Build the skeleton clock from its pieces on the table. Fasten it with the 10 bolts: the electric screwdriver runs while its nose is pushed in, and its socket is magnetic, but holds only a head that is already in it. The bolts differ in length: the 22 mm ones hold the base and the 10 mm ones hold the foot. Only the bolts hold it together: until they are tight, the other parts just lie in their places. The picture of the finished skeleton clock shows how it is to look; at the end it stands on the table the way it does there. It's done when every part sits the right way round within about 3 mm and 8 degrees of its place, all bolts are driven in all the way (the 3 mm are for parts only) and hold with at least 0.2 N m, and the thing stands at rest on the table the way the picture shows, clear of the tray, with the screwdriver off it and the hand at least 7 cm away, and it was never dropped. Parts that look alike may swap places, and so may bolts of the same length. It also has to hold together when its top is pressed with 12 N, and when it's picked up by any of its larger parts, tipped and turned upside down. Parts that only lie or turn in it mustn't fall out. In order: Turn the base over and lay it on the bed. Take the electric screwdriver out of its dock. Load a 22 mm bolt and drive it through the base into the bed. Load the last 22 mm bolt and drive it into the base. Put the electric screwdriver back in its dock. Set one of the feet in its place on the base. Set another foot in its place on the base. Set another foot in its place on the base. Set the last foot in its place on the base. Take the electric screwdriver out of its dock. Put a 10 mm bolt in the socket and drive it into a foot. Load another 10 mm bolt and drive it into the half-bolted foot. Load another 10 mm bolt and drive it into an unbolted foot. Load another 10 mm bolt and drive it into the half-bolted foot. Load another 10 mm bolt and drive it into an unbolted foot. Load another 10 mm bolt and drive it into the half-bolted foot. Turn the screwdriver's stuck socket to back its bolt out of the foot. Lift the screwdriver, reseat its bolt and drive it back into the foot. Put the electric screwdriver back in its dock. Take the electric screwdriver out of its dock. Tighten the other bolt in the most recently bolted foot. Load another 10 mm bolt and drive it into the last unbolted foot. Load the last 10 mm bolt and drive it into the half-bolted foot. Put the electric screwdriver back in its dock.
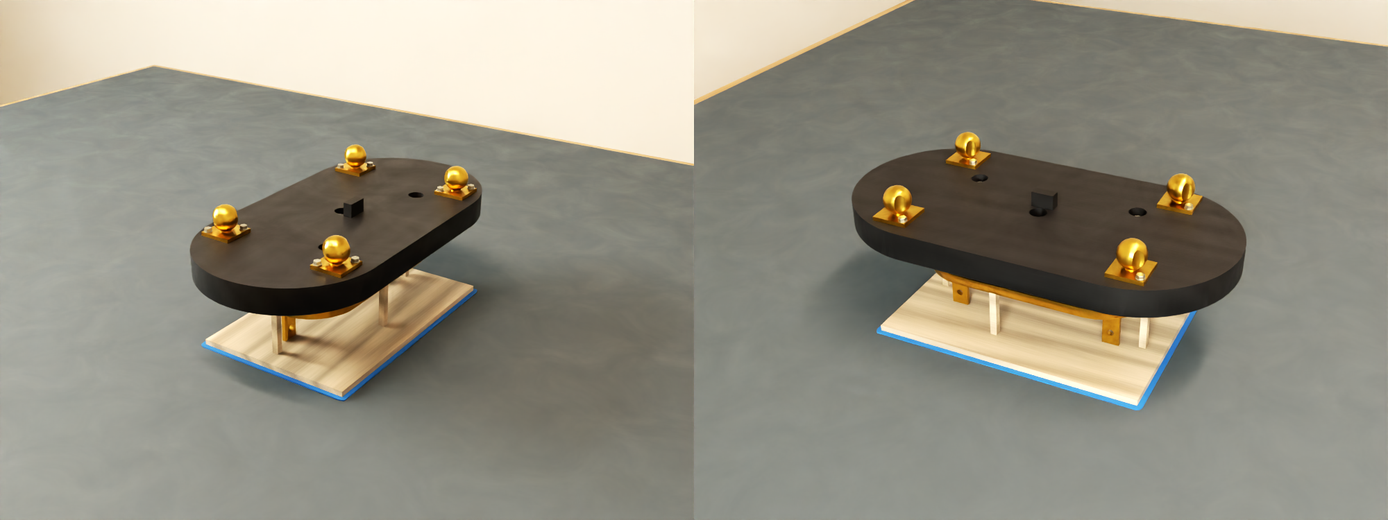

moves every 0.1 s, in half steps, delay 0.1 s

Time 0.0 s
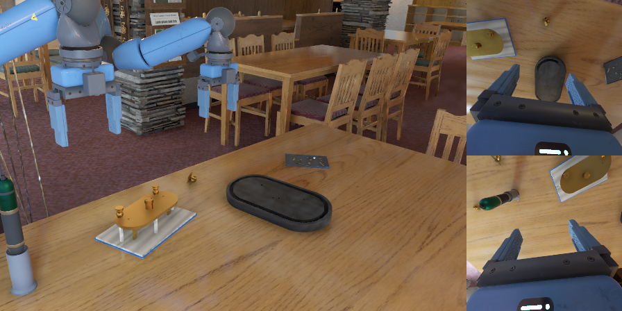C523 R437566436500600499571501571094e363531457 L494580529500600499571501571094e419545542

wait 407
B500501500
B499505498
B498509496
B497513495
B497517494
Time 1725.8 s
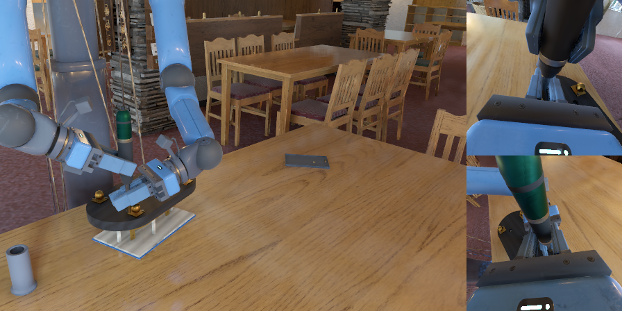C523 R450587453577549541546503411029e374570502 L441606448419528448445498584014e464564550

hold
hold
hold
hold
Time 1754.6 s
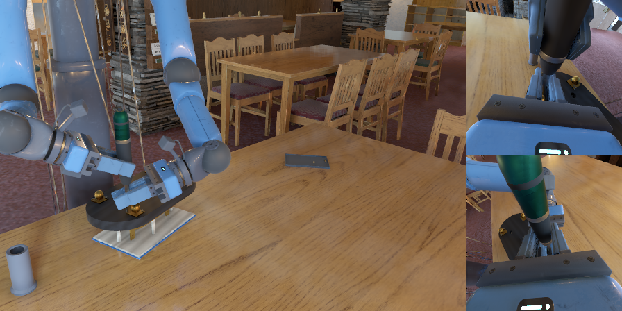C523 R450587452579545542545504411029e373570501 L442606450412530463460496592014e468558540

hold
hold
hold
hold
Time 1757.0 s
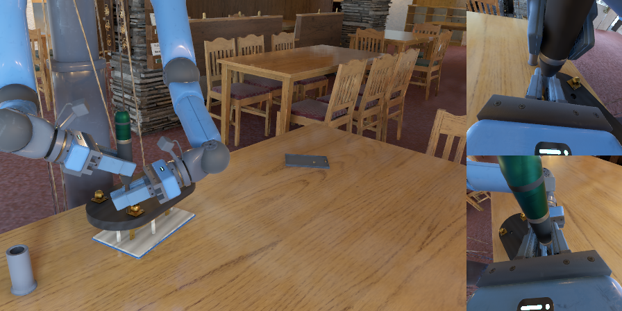C523 R450587452578546542545505411029e374569501 L441606449412530463460496592014e468558540

hold
L498500502
hold
hold
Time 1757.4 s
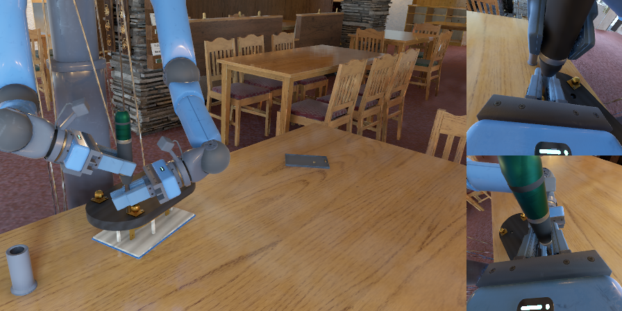C523 R450587452578546542546504411029e374569501 L441606449412530463460496592014e468558540

hold
hold
hold
hold
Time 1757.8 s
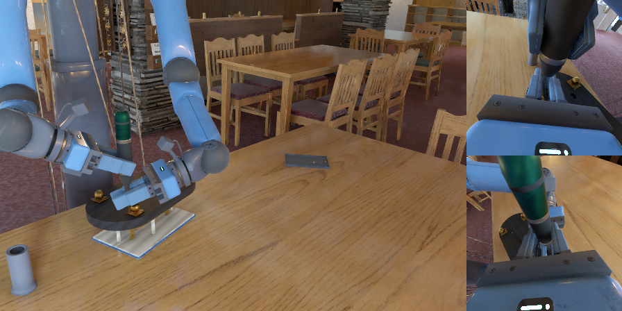C523 R450587452578546543546505411029e374569501 L441606449412530464460495592014e468558540

hold
hold
hold
hold
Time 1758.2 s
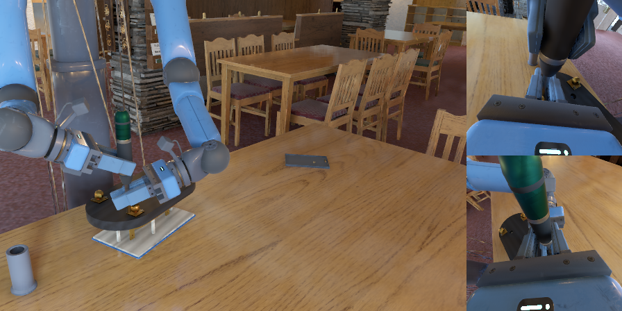C523 R450587453578546542545504411029e374569501 L441606449412530463460496591014e468558540

R500500500496500499500 L498500500498500498500
R496500503493500497500 L500500500495494497500
R502502502492500501500 L500500498496492501500
R508502501491500507500 L502500500497494505500
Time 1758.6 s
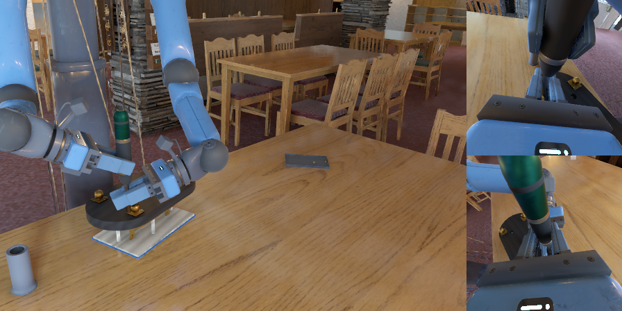C523 R450587453579545542545503411029e373570502 L441606450413531462459497591014e467559542

R506502499493500505500 L502500498498494502500
R499500496498500498500 L502502498500496498500
R496500499495500493500 L500502498499494496500
R494500503493500491500 L500500498497494494500
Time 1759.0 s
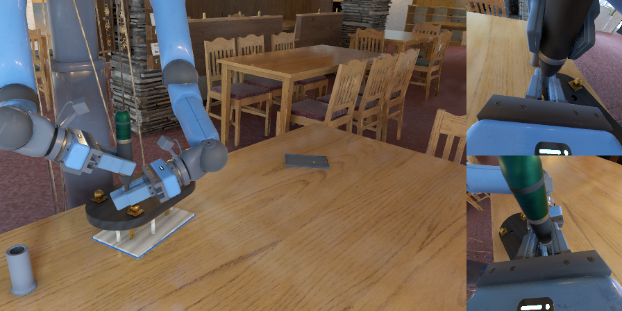C523 R450587453578546542545504411029e374569501 L441606449414530459456496589014e467560543

R500500502492500499500 L502500498498494500500
R510502500493500509500 L504498497499496506500
R510502498495500507500 L503500495499494504500
R502500498498500498500 L501500496500494498500
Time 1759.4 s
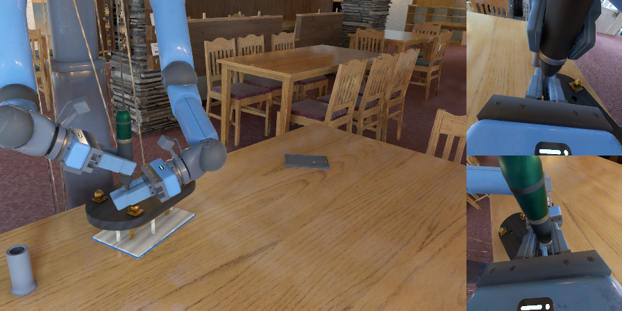C523 R450587453577548542545504411029e374570501 L441606449415529455452496588014e466561546

R496500499495500493500 L499500496499494496500
R492500503493500491500 L499500496495494495500
R501502504491500497500 L502500498496494499500
R510504500493500509500 L506498497499494506500
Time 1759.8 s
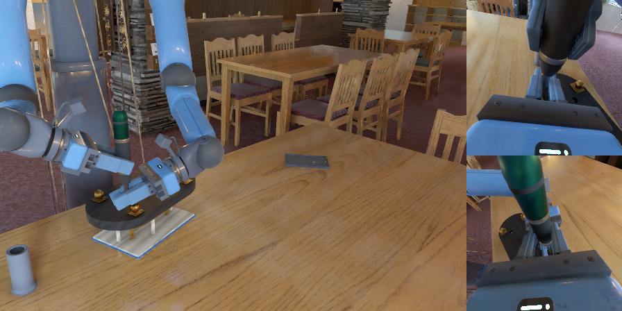C523 R449587453579545541545502411030e373570502 L441606449418531452449498586014e465563548

R510504498497498509500 L505498495501494506500
R500504498500500498500 L501500496500494498500
R496502499497500490500 L499500496499494494500
R494502503495500491500 L499500496497494494500
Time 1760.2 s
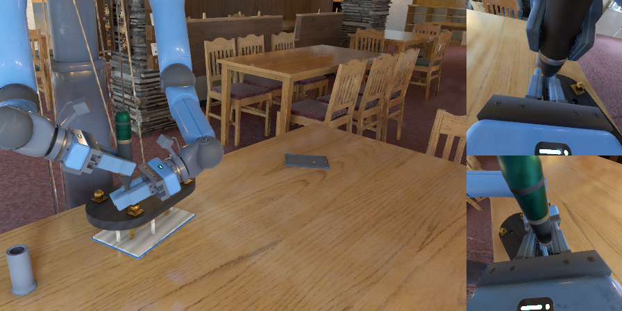C523 R450587453578546542545504411029e374569501 L441606448420530449445496583014e464564550

R503502504494500499500 L502500498496494501500
R512502502495500509500 L504498497499494506500
R510502500497498507500 L503500495501494504500
R502502498498500498500 L501500496500494498500
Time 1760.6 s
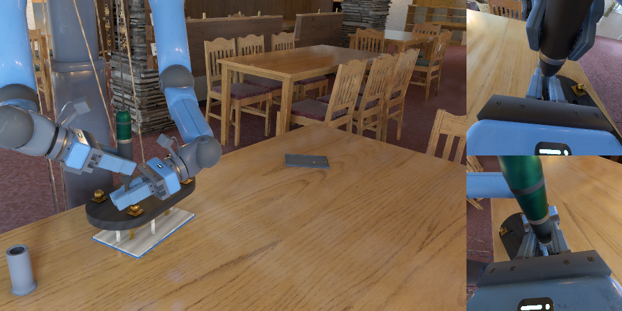C523 R451587453577548542545505411029e374569501 L442606448421528445442495581014e463565552

R494502499497500490500 L499502496499494494500
R492502501493500491500 L500502498497494494500
R500502502494500499500 L502500498498494500500
R510502498495498509500 L504498497499496506500
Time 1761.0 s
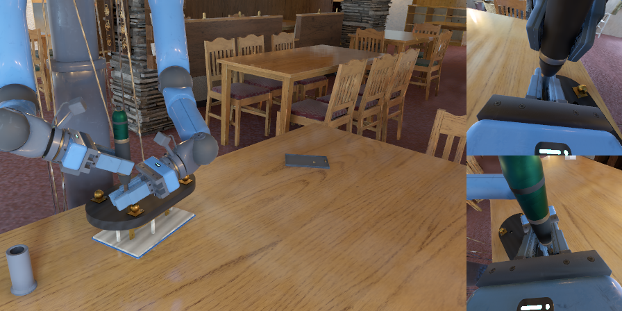C523 R449587453579545541545502411029e373570502 L442606448425530441438498578014e462566555

R508502499497498507500 L504500497501496504500
R500500498498500498500 L502500498500494498500
R494500501495502493500 L499500496499492494500
R492500503493502491500 L499500496495492495500
